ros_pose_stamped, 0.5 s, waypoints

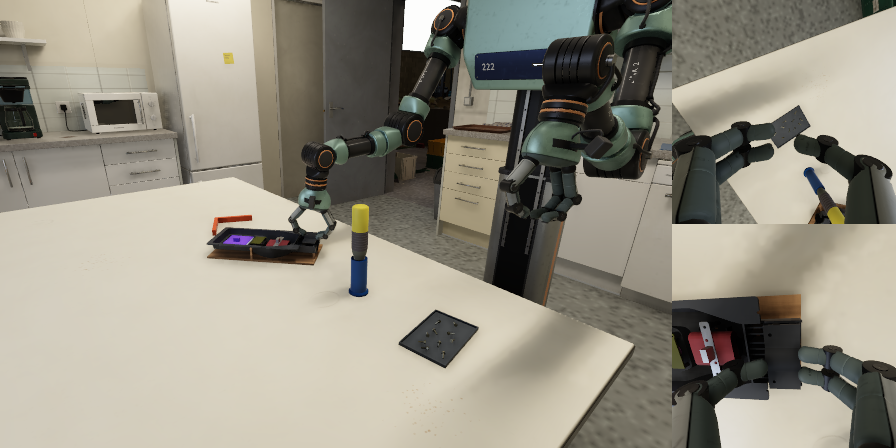R 557 -305 817, 7 -8 -99, -68 73 -10, 29, tips 0 -25 129, 12 22 131, -12 22 131. L 542 273 1027, 25 1 -97, 89 -41 22, 18, tips 0 18 129, 12 -17 130, -12 -17 130. Base. Camera 1118 503 1221, -59 -73 -35, -78 63 0
right_pose: {position: {x: 0.5565, y: -0.3047, z: 0.8170}, orientation: {x: -0.364, y: 0.930, z: -0.050, w: 0.015}}
right_gripper: {position: 0.0291}
right_thumb: {thumb_x: 0.0000, thumb_y: -0.0246, thumb_z: 0.1295}
right_index: {index_x: 0.0115, index_y: 0.0217, index_z: 0.1312}
right_middle: {middle_x: -0.0115, middle_y: 0.0216, middle_z: 0.1310}
left_pose: {position: {x: 0.5424, y: 0.2732, z: 1.0270}, orientation: {x: 0.832, y: 0.540, z: 0.107, w: 0.064}}
left_gripper: {position: 0.0180}
left_thumb: {thumb_x: 0.0000, thumb_y: 0.0183, thumb_z: 0.1291}
left_index: {index_x: 0.0115, index_y: -0.0166, index_z: 0.1303}
left_middle: {middle_x: -0.0115, middle_y: -0.0170, middle_z: 0.1301}
base: {forward: 0.0000, left: 0.0000, turn_left: 0.000}

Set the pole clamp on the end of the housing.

right_pose: {position: {x: 0.5578, y: -0.3031, z: 0.8070}, orientation: {x: -0.364, y: 0.930, z: -0.045, w: 0.018}}
right_gripper: {position: 0.0146}
right_thumb: {thumb_x: 0.0000, thumb_y: -0.0180, thumb_z: 0.1260}
right_index: {index_x: 0.0115, index_y: 0.0176, index_z: 0.1295}
right_middle: {middle_x: -0.0115, middle_y: 0.0167, middle_z: 0.1292}
left_pose: {position: {x: 0.5426, y: 0.2729, z: 1.0263}, orientation: {x: 0.833, y: 0.540, z: 0.105, w: 0.061}}
left_thumb: {thumb_x: 0.0000, thumb_y: 0.0186, thumb_z: 0.1291}
left_index: {index_x: 0.0115, index_y: -0.0167, index_z: 0.1303}
left_middle: {middle_x: -0.0115, middle_y: -0.0171, middle_z: 0.1300}
base: {forward: -0.0001, left: 0.0006, turn_left: 0.000}
